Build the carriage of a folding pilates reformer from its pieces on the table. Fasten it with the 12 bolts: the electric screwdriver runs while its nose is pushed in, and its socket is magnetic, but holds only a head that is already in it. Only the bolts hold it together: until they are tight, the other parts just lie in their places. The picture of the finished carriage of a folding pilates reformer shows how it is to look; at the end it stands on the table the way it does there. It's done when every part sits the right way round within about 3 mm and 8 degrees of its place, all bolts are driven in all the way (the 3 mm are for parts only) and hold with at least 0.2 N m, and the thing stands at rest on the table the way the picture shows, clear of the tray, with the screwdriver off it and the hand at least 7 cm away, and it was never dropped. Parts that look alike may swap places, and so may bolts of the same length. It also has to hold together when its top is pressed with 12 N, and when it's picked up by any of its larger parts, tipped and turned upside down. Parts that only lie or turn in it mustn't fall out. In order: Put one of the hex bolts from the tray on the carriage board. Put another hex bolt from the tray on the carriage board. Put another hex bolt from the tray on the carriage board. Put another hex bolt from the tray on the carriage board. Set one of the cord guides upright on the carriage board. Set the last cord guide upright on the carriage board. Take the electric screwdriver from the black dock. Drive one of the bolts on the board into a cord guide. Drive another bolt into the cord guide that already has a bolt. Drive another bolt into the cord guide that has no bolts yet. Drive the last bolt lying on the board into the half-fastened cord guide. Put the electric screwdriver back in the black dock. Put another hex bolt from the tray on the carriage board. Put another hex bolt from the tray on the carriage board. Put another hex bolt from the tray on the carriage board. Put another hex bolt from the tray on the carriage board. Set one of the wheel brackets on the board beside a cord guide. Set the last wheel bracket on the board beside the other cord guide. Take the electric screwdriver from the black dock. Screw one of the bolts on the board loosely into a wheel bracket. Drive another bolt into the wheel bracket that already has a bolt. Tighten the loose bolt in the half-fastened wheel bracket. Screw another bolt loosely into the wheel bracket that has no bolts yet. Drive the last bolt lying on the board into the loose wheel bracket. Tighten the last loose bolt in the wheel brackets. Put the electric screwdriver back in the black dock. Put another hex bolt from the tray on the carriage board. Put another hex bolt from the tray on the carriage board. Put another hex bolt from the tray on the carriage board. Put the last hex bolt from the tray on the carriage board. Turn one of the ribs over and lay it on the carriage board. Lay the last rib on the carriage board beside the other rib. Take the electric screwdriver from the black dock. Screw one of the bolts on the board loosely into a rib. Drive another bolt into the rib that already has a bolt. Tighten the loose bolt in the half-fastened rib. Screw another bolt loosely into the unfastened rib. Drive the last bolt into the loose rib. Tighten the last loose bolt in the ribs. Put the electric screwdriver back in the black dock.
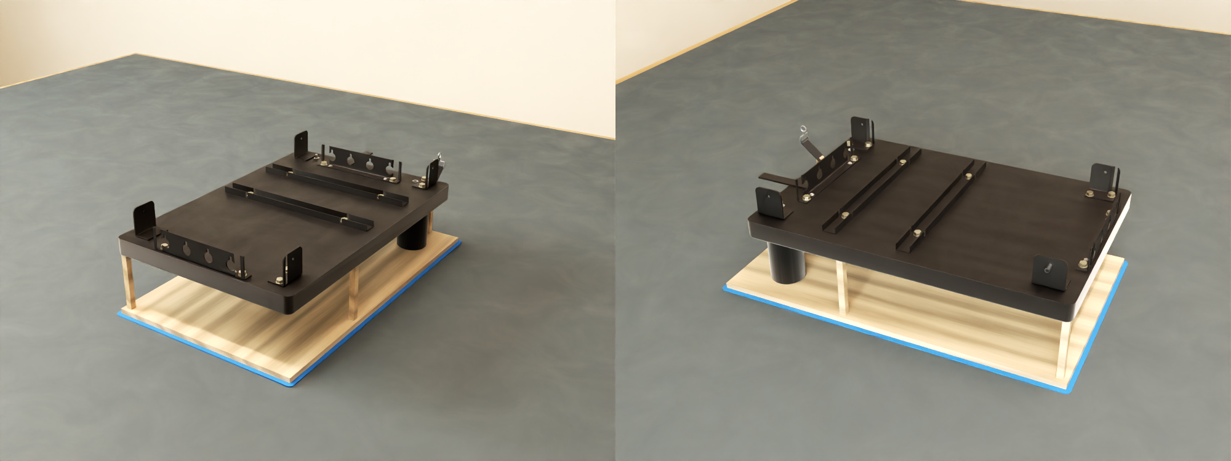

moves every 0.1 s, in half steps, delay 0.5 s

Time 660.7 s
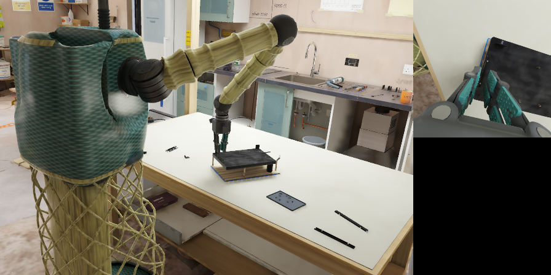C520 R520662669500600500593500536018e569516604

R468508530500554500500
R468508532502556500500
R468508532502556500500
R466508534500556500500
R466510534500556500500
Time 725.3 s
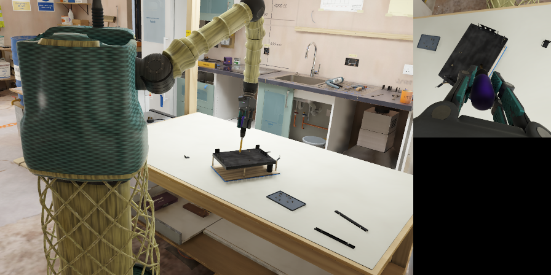C520 R553645711487588455436527572032e548499665

R498498498506466518500
R498500500506466516500
R498500500504472514500
R498500498502496502500
R498498496500520490500
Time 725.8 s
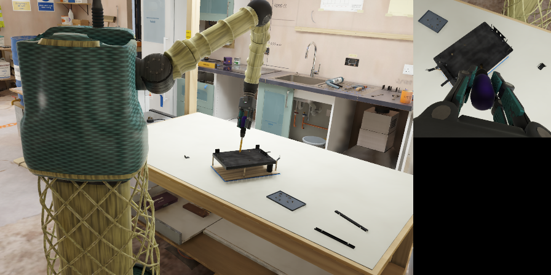C520 R553645711486588455413511549032e555503658

R498498496498530484500
R498498498496532482500
R498498496496532482500
R496496492498530482500
R494492484506530482500
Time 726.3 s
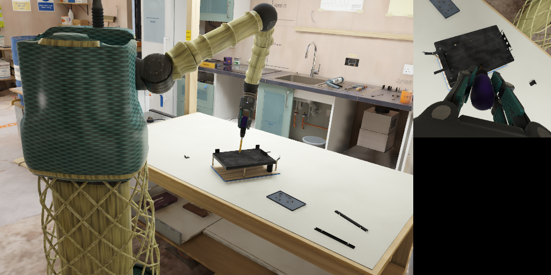C520 R553645711485588455406501533032e557505656

R492488478510528482500
R492488474512526484500
R492490476512520488500
R492492476512504494500
R492492478514490500500
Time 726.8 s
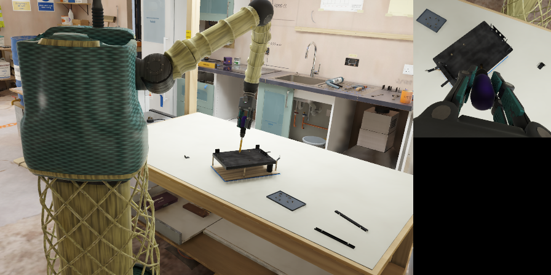C520 R552644710487590459421516560032e553498657

R494494476514482502500
R494496478514480502500
R494496486508486500500
R496498494
hold
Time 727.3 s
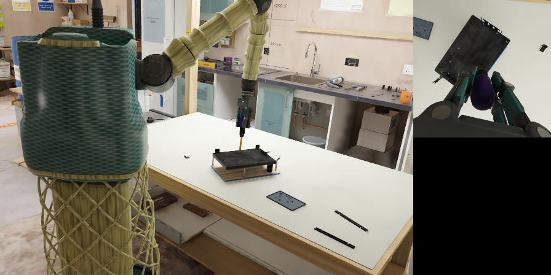C520 R550642704492597475433513573032e550488647

hold
R500498500500500500500e573568419
hold
hold
hold
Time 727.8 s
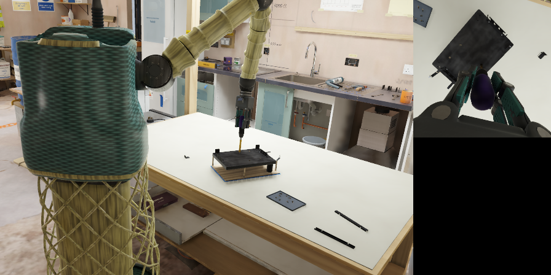C520 R549641700494598483425507566032e550486642

R492498504e490488512
Re482480518
R490494498e484482514
R492492500e486486510
R494488502e488488508
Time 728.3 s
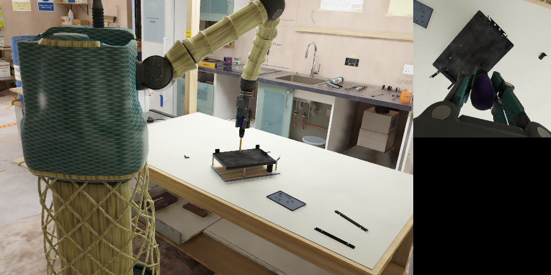C520 R550641700493598482425507566032e560494631

R494484500e492490500
R500484498e490486500
R502484492504500500500e478472502
R500484482510500498500e464456498
R490484472516500496500e452442497
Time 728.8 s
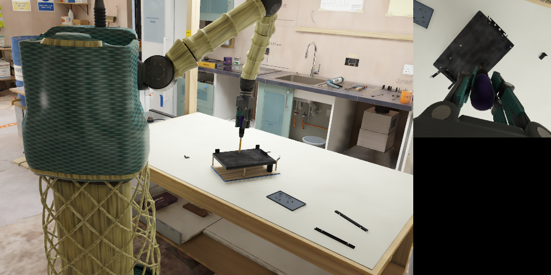C520 R549640700495598483425508566032e553487637

R480482462520500494500e442436499
R478484464518500492500
R482490474512500494500
R490496486508500498500
R500500494
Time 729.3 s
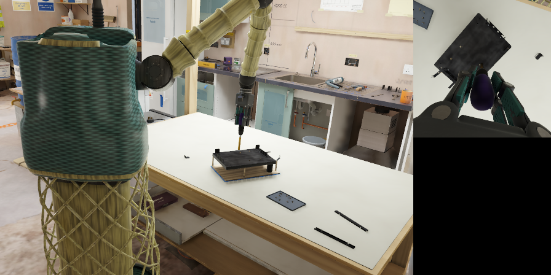C520 R548637698495599488425504566032e546478637

hold
hold
hold
hold
hold
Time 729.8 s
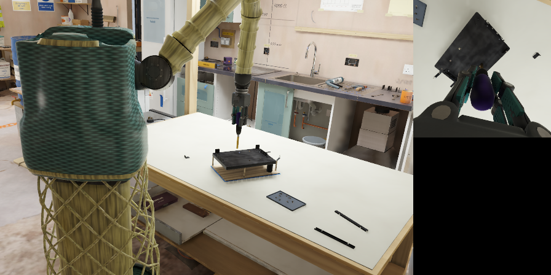C520 R544634691500600501425499566032e538470635

hold
hold
hold
hold
hold
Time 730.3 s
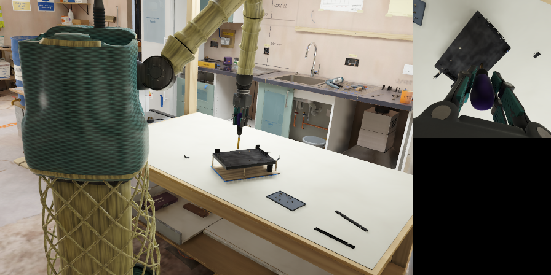C520 R545635691499600501425499566032e538470635

hold
hold
hold
hold
hold
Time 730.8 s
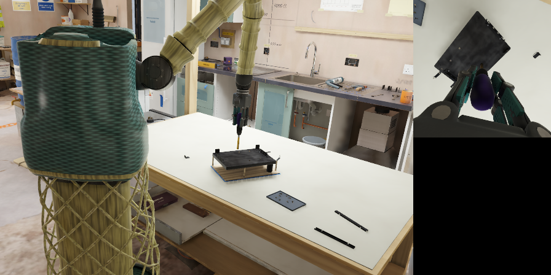C520 R545635691499600501425499566032e539470635

hold
hold
hold
hold
hold
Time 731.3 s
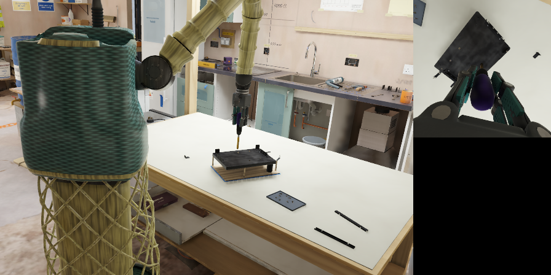C520 R545635691499600501425499566032e539470635

hold
hold
hold
hold
hold
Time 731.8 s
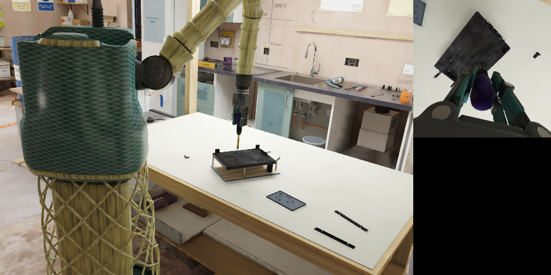C520 R545635691499600501425499566032e539470635

hold
hold
hold
hold
hold
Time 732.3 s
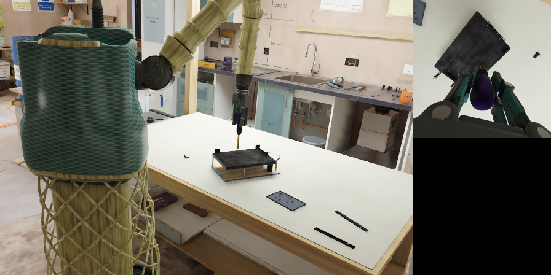C520 R545635691499600501425499566032e539470635

hold
hold
hold
hold
hold
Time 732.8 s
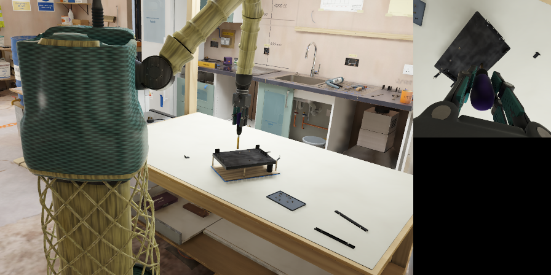C520 R545635691499600501425499566032e539470635

hold
hold
hold
hold
hold
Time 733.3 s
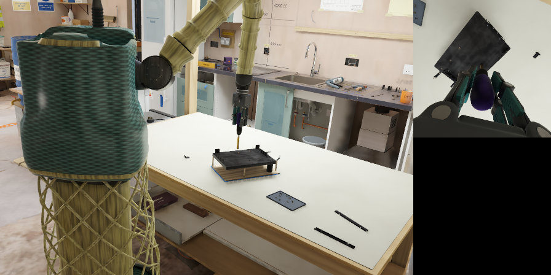C520 R545635691499600501425499566032e539470635

hold
hold
hold
hold
hold
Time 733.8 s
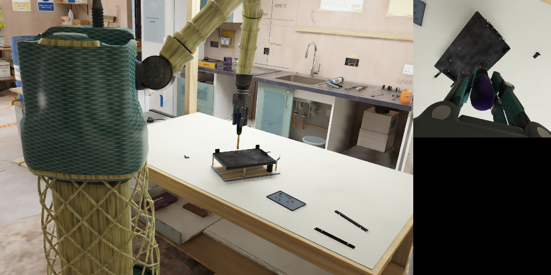C520 R545635691499600501425499566032e539470635

hold
hold
hold
hold
hold
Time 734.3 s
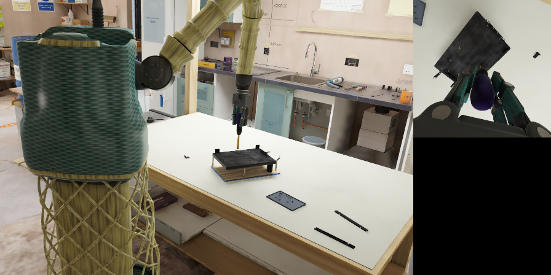C520 R545635691499600501425499566032e539470635

hold
hold
hold
hold
hold
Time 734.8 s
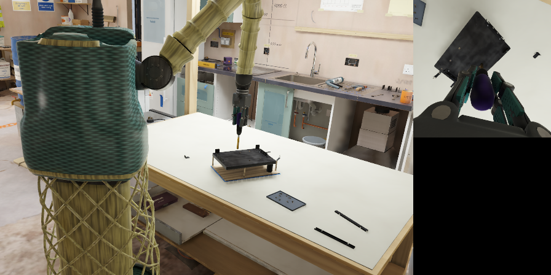C520 R545635691499600501425499566032e539470635

hold
hold
hold
hold
hold
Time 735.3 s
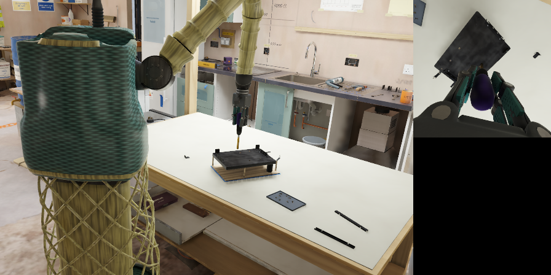C520 R545635691499600501425499566032e539470635

hold
hold
hold
hold
hold
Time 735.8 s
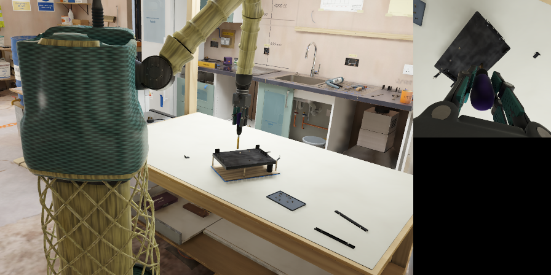C520 R545635691499600501425499566032e539470635

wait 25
R500496504498500496500
R504496514496500492500
R510500528492500486500
R518502538490500480500
R521504542488500478500e421494617
R521504540490500478500
R514504528492500484500
R506502516496498490500
R502500504
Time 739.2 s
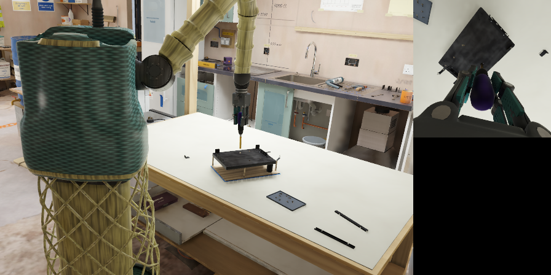C520 R548635696509599495425510566032e530468650

hold
hold
R498498500
hold
hold
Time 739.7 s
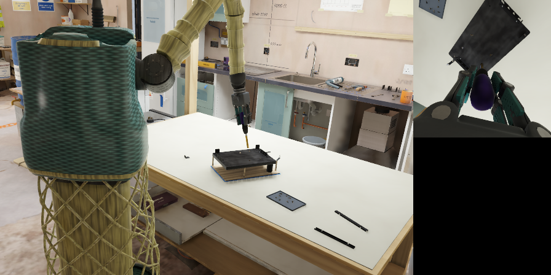C520 R551637703521597489427523564032e517469669

hold
hold
hold
hold
hold
hold
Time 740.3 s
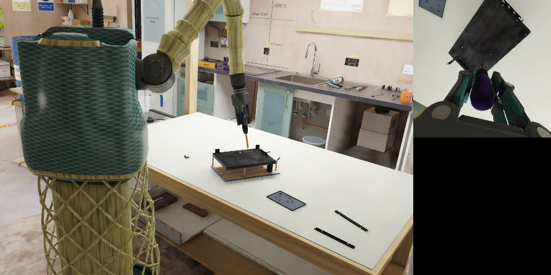C520 R551637703521597489427523564032e517469670

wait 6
R500498500
R504502504
R508506508
R512512510498502500500
R510514510
R506512506
R502504502
hold
hold
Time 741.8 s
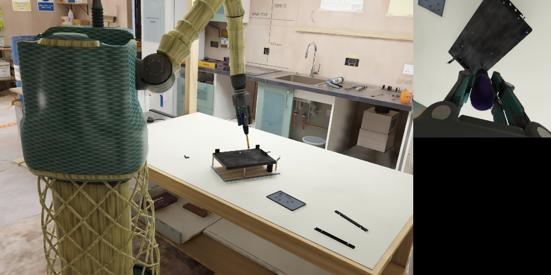C520 R553639704521597488428524565032e519472671

hold
hold
hold
hold
hold
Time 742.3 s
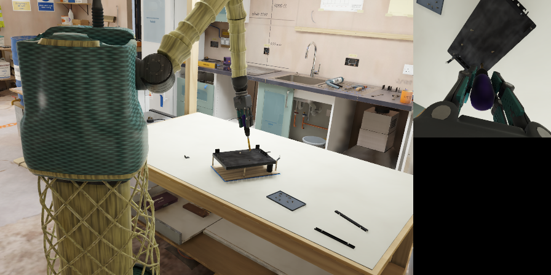C520 R554641705521597488428524565032e520473672

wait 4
R498498500
R496500500
R496502500
hold
R498500498
R500502498
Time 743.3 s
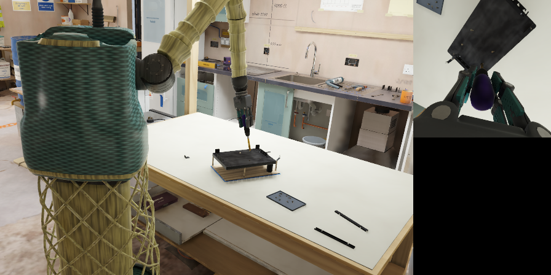C520 R554641705521597488428524565032e520473672

R500502498502504500500
R500500500502512498500
R492502504500518490500
R482506512496522482500
R476508516494526476500
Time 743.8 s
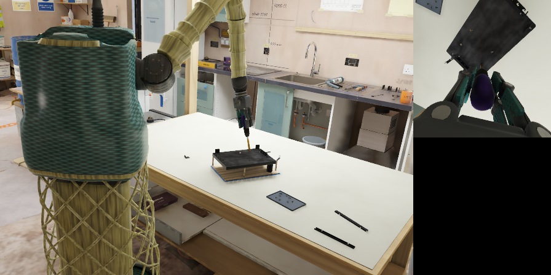C520 R554642705521597488428523565032e520474672

R474510516496526474500
R476512514498526474500
R480510512500526476500
R488508508498510486500
R496504502492486500500
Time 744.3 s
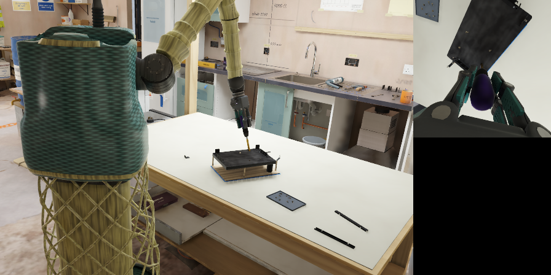C520 R551643707529594483443531576032e505476687

R500500498488472510500
R500498496486468512500
R498500500486466510500
R498500500486466510500
R498498500486466512500
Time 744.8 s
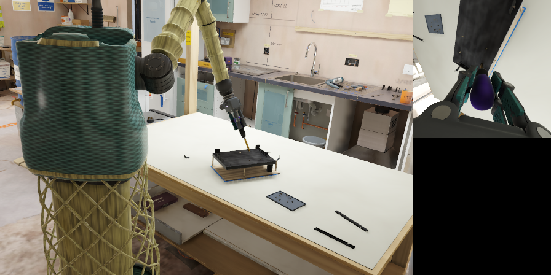C520 R547645710541588475458543580032e483483705

R500498498486468512500
R500500500486468512500
R498500500486466512500
R500500500488466510500
R500500500488468512500
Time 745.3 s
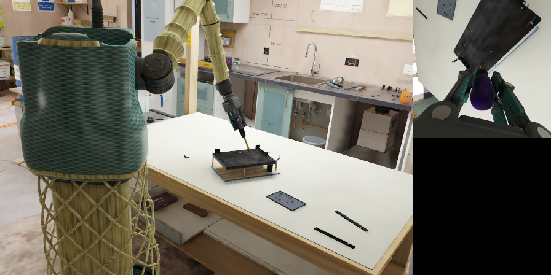C520 R547645710541588475431547555032e491481700

R500500500494484506500
R502500498506510498500
R500498500514528494500
R500498498516532490500
R502498496516532492500
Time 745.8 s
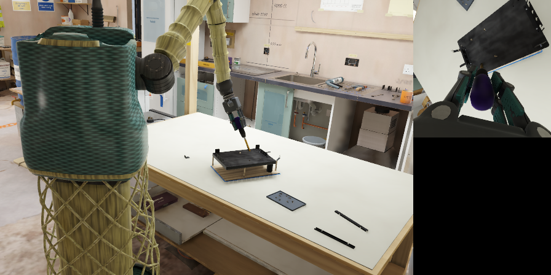C520 R547645710540588475414545524032e500480695

R504498496518532494500
R510494494518532498500
R516492490520532504500
R520490486520528508500
R520492484518522508500
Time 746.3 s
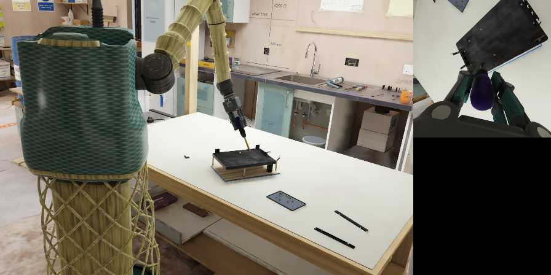C520 R547645710539589476424546546032e497480696

R520492486512512512500
R518492488506496514500
R520494486506484516500
R520494486506480518500
R514496490504484514500
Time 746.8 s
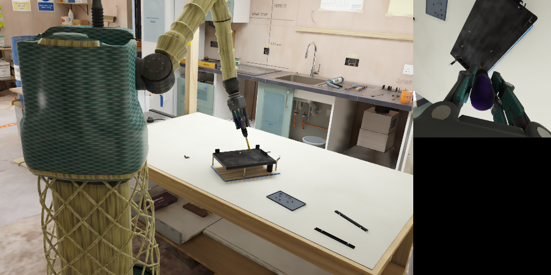C520 R551643707530594483438532572032e506476687

R506500496
hold
hold
Re597538407
hold
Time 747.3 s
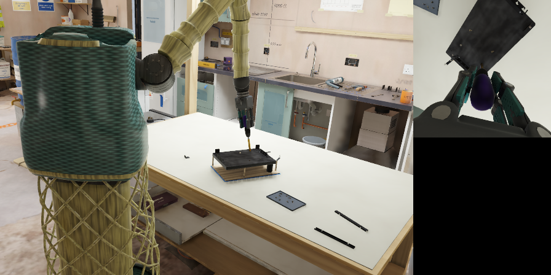C520 R556641704517598491427518566032e528475664

hold
hold
hold
R492496502
hold
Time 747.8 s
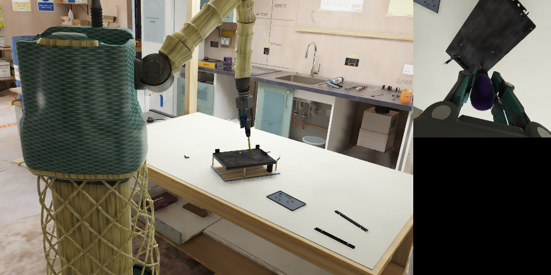C520 R556641704518598491427519565032e539478653

R496496498
R502492498
R506490500
R504488498
R500480496502498502500
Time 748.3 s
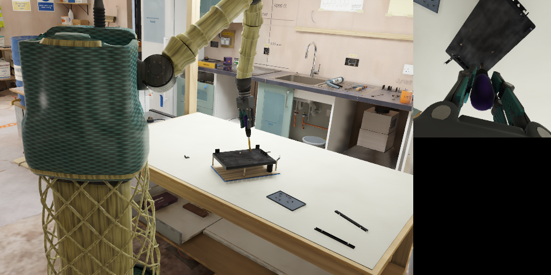C520 R556641704517598491427519566032e541479651

R500476490504498506500
R506476482508500510500
R514482476510502516500e533506420
R518490474512500518500e529508428
R514496482508500514500e521506446
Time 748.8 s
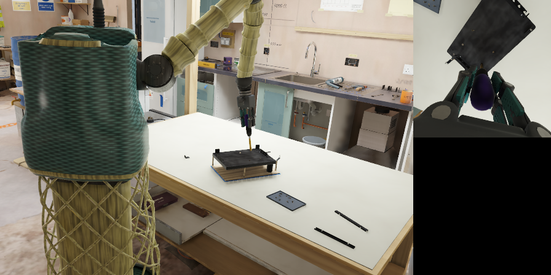C520 R557639703516598492426517565032e542478647

R506494490504500508500e510504470
hold
hold
hold
hold
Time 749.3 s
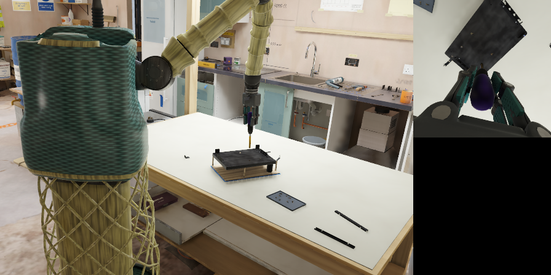C520 R560635698502600501425501566032e550479628

hold
hold
hold
hold
hold
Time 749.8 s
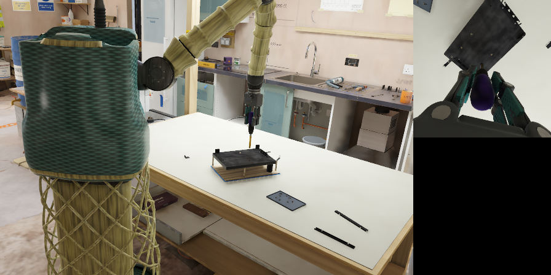C520 R560635697501600501425500566032e549479627

hold
hold
hold
hold
hold
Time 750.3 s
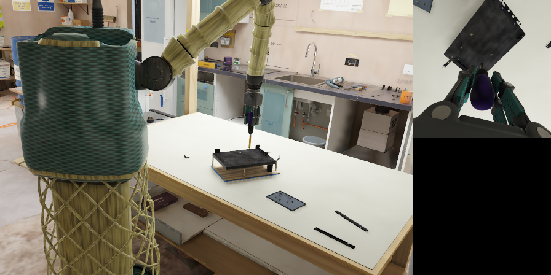C520 R561635697501600501425500566032e550480626

hold
hold
hold
hold
hold
